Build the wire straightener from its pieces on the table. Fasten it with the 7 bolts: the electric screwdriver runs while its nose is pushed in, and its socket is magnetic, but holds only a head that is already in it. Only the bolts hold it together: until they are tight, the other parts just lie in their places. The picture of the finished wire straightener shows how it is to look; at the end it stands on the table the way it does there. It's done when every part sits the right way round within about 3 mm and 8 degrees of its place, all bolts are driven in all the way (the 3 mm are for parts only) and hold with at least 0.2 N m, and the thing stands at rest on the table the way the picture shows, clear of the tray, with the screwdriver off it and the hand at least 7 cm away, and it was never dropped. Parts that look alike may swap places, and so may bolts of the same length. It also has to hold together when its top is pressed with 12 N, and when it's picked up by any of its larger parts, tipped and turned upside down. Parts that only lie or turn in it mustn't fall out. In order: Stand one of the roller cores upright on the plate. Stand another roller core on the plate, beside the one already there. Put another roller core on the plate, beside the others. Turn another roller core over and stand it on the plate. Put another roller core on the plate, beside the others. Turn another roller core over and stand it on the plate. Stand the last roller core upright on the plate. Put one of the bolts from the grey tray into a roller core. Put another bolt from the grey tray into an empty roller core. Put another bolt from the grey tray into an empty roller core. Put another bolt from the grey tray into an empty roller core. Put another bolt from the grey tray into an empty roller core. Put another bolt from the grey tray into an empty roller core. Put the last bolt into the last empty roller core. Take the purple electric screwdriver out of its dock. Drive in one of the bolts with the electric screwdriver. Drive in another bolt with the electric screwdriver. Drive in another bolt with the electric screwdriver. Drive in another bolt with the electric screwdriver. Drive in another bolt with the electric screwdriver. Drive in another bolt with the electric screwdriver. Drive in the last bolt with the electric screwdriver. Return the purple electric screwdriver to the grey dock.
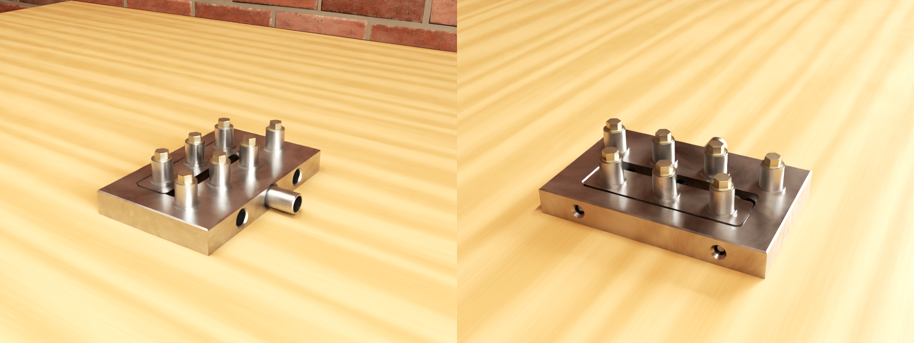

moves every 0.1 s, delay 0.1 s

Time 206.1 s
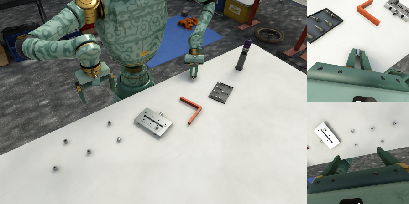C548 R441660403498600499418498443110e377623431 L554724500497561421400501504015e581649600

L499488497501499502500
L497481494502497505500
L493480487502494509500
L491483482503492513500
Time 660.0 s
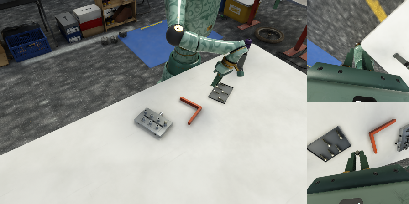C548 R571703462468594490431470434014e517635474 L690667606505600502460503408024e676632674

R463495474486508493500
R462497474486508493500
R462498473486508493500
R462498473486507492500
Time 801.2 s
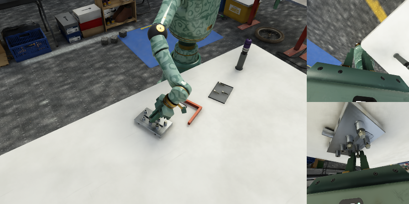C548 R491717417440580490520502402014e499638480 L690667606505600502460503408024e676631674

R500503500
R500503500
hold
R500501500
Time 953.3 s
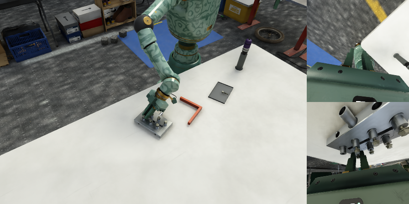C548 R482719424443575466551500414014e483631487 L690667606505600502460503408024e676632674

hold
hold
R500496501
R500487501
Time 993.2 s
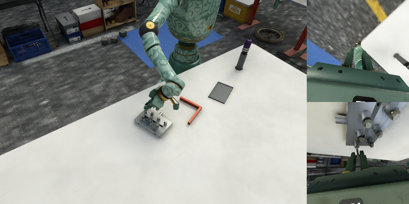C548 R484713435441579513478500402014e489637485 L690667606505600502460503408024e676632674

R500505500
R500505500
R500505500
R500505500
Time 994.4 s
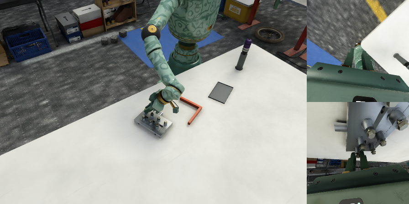C548 R484719435441579513478500402014e491642485 L690667606505600502460503408024e676632674

hold
hold
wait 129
R499500500500500500514
R499500500500500500511
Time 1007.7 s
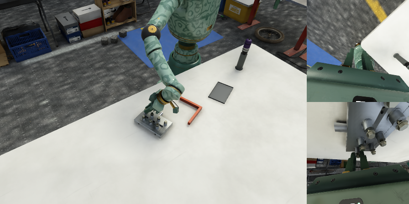C548 R485719435441579513478500402014e491642485 L690667606505600502460503408024e676632674

R500500500
hold
hold
R500493501
R500485501
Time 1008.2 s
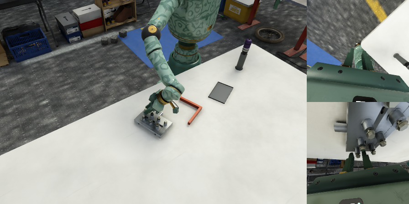C548 R484719435441579513478500402025e491642485 L690667606505600502460503408024e676632674

R504476503500499498500
R511470507500499497500
R520469513501498494500
R531472518502496491500
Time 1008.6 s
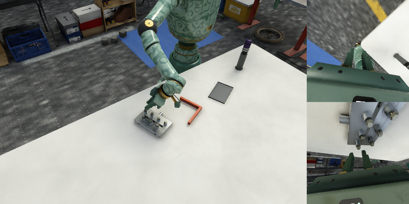C548 R487709436442581512480500402025e486634485 L690667606505600502460503408024e676632674

R536476521502495490500
R538480522501495489500
R540483523501495488500
R541484524501495488500
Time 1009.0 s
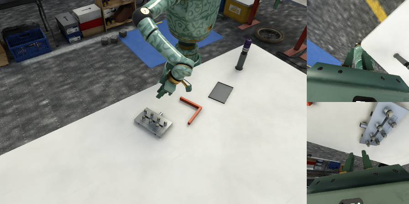C548 R502698444454588508488503401025e481621486 L690667606505600502460503408024e676632674

R541485524501494488500
R542486524501494488500
R543487524500494488500
R542487523500494488500
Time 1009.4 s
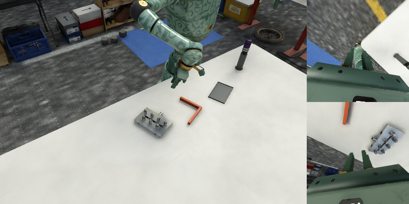C548 R520692455469595505497505400025e480615487 L690667606505600502460503408024e676632674

R542488523500494488500
R542488523499493488500
R542487522499493488500
R540488522499494489500
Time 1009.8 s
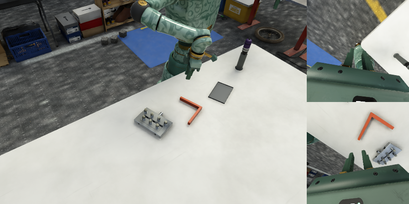C548 R538687465485599501508502400025e480616487 L690667606505600502460503408024e676632674

R533490519499495491500
R525493514499496493500
R514496508
R505498503500499498500
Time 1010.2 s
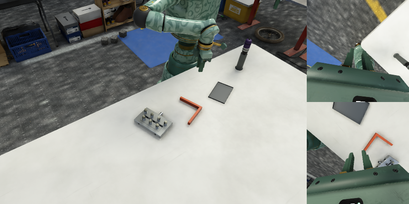C548 R553682472498600498516499401025e483621485 L690667606505600502460503409024e676632674

hold
hold
hold
hold
hold
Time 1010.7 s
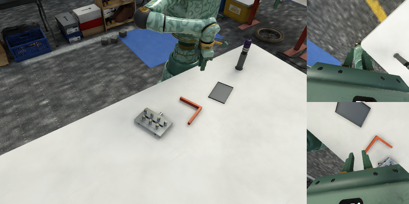C548 R554682473500600498517498401025e483622485 L690667606505600502460503408024e676632674

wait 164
R501497501500501500532
R503491503
R508484507500502500500
R517478514500506500500
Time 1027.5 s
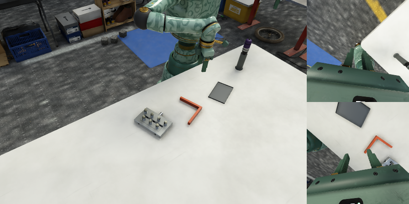C548 R555680474500600498516498401057e484622485 L690667606505600502460503408024e676632674

R527478521500509500500
R534481526500511500500
R538485529500512500500
R539488531500513500500
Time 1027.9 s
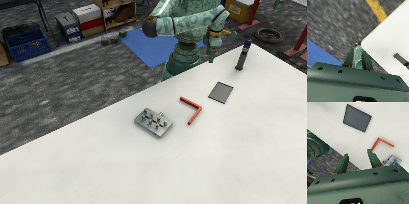C548 R566671482500600498504498400057e495631480 L690667606505600502460503408024e676632674

R539490531500513500500
R540492531500513500500
R540493532501514500500
R539494532501514500500e552497498
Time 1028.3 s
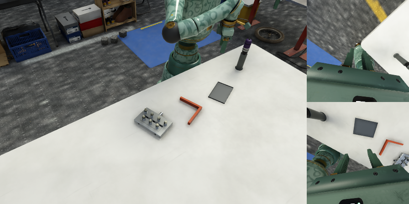C548 R584667495499600497484497401057e518632473 L690667606505600502460504408024e676632674

R539496533501514499500
R539498533501513499500
R539499532501513499500e550496509
R540500532501514499500
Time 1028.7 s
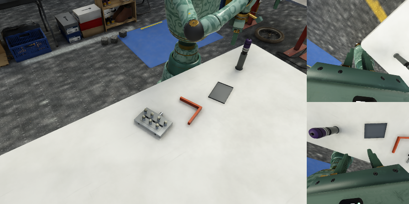C548 R601665510498600498464498407057e542629474 L690667606505600502460504409024e676631674

R540502532501514499500
R541504532500514499500e546501520
R539509530500513499500
R533518526501511499500
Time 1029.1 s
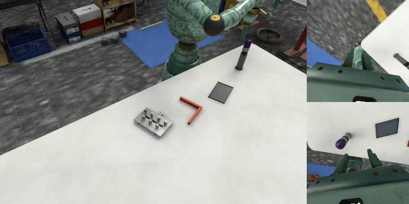C548 R619666523498600498445497416057e563627481 L690667606505600502460503408024e676632673

R525528520501508499500
R513540510501504498500e505537515
R503546503
R499542500501501499500
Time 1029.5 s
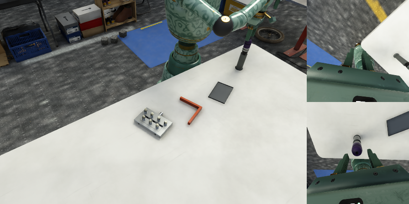C548 R631678532498600498436497423057e573636489 L690668606505600502460503409024e676632674

R499533499e491529507
R499522500
R499512500
R499505499
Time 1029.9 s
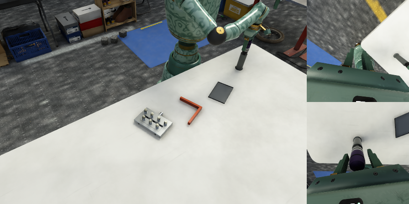C548 R631692532498600499435498424057e570648492 L690668606505600502460503409024e676632674

hold
hold
R500500501500500500460
R500500501500500500460
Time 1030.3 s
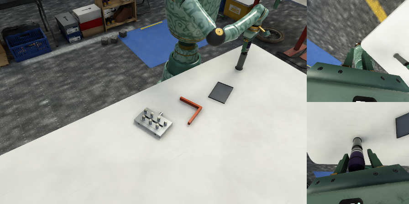C548 R631694531498600499435498424057e570649492 L690667606505600502460503408024e676632674

R499499500500500500460
R498500499500500500490
R498500499500500500490
R498500499500500500490
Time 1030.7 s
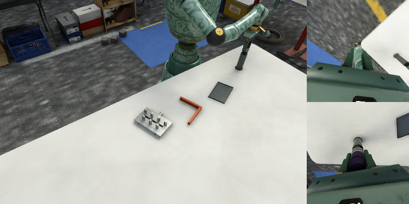C548 R631694532499600499435499424037e570649492 L691668606505600502460503408024e676632674

hold
hold
R499500499499500501500
hold
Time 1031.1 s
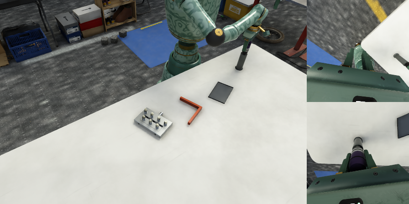C548 R631694532500600500435500424037e569650492 L691668606505600502460503408024e676632674

hold
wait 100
R498494499
R499484499
R499470500500500500500
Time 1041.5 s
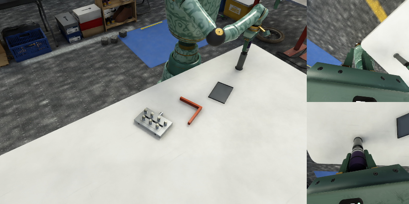C548 R631693532499600499435499424037e570649492 L691668606505600502460503408024e676632674

R500457501e508469492
R500449501
R500446502
R493452495500501500500e500462490
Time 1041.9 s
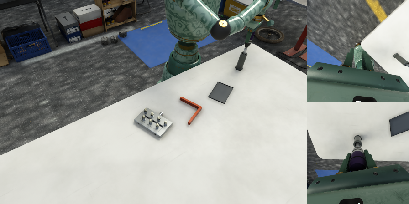C548 R631676532499600499435499424037e573636489 L690667606505600502460503409024e676632674

R480466482500505500500
R469480470501508500500
R463490465501509501500
R462495464500509501500e454497479
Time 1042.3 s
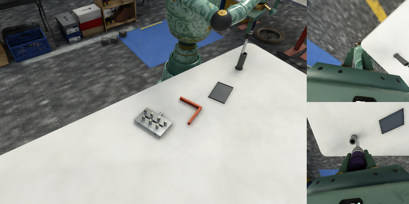C548 R623661525500600500430499428037e566623481 L691668606505600502460503409024e676632674

R462496463499509501500
R462497464500509501500
R462498464500510501500e450500488
R462499463500510500500
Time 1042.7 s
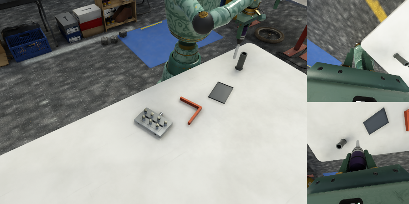C548 R607660509499600500421499438037e545621473 L690668606505600502460503408024e676631674

R462499463500509500500
R462499463500509501500
R462500464500510501500
R461501464500510501500
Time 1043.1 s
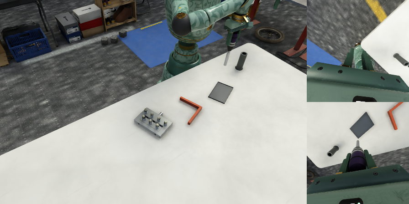C548 R590660493499600500413499450037e522621471 L690667606505600502460503408024e676632674

R461501464499510501500
R462501465499510500500
R462502464500509500500
R462502463500509501500
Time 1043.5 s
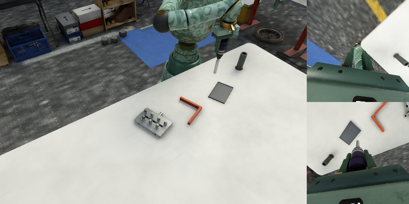C548 R574661477499600500407499464037e502620475 L690667606505600502460503408024e676632674

R462502463499510501500
R463502464499510500500
R462502464500509500500
R462503464500509501500
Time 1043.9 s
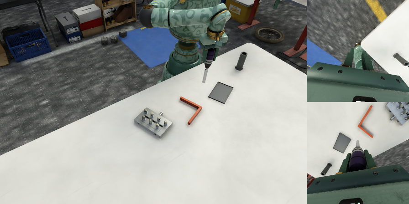C548 R557663461498600501403499478037e488617481 L690667606505600502460503408024e676632674

R462503465499509501500
R462504465499509500500
R462505465499509500500
R463507465499509501500
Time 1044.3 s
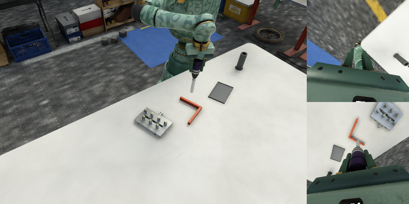C548 R540665444498600501400498491037e481615486 L690667606505600502460503408024e676632674

R463508465499510501500
R464510466499509500500
R465512467499509500500
R466515468499509501500
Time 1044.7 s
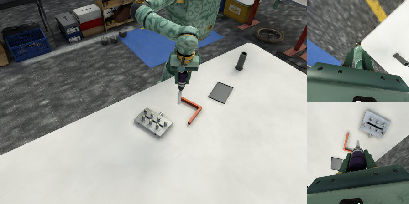C548 R524669429498600501400498505037e480615487 L690667606505600502460503408024e676632674

R471518472499507501500
R479517479499505500500
R489513488499503500500
R496508495
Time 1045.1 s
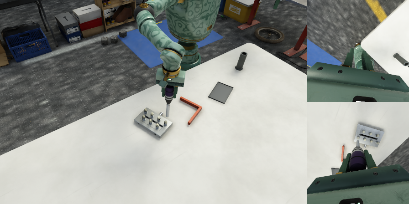C548 R511677416498600501401498516037e484618484 L690667606505600502460503409024e676632674

R500505499
R500502500
R499500500
R500500500
